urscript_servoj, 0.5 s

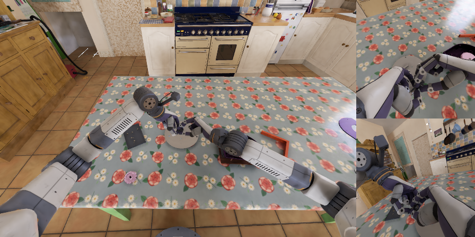R joints 30 46 -55 115 40 -18 71, 500 -13 905, 2 87 -49, 97 11 23, 3, tips 16 39 123, 24 57 125, 6 58 124, -10 43 56, -22 42 51. L joints 48 23 -48 99 61 -88 54, 496 5 885, -50 -35 -79, -86 26 43, 1, tips 20 -36 106, 20 -59 108, 6 -45 62, -10 -43 56, -22 -42 51. Torso joints 667. Base. Camera 130 0 1378, 69 0 -73, 0 -100 0
servoj([0.5323, 0.7996, -0.9653, 2.0103, 0.6976, -0.3170, 1.2358]) # right
rq_move(246) # right
set_thumb([0.016, 0.039, 0.123]) # right
set_index([0.024, 0.057, 0.125]) # right
set_middle([0.006, 0.058, 0.124]) # right
set_ring([-0.010, 0.043, 0.056]) # right
set_little([-0.022, 0.042, 0.051]) # right
servoj([0.8295, 0.3977, -0.8330, 1.7336, 1.0715, -1.5425, 0.9382]) # left
rq_move(251) # left
set_thumb([0.020, -0.036, 0.106]) # left
set_index([0.020, -0.059, 0.108]) # left
set_middle([0.006, -0.045, 0.062]) # left
set_ring([-0.010, -0.043, 0.056]) # left
set_little([-0.022, -0.042, 0.051]) # left
set_torso([0.667])
set_base([0.000, 0.000, 0.0000])

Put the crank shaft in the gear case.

rq_move(255) # right
set_thumb([0.017, 0.049, 0.120]) # right
set_index([0.023, 0.053, 0.123]) # right
set_middle([0.006, 0.052, 0.123]) # right
set_little([-0.021, 0.041, 0.051]) # right
servoj([0.8286, 0.3983, -0.8335, 1.7346, 1.0710, -1.5414, 0.9384]) # left
rq_move(223) # left
set_thumb([0.018, -0.028, 0.106]) # left
set_index([0.017, -0.065, 0.108]) # left
set_middle([0.006, -0.044, 0.071]) # left
set_ring([-0.010, -0.040, 0.061]) # left
set_little([-0.021, -0.040, 0.056]) # left
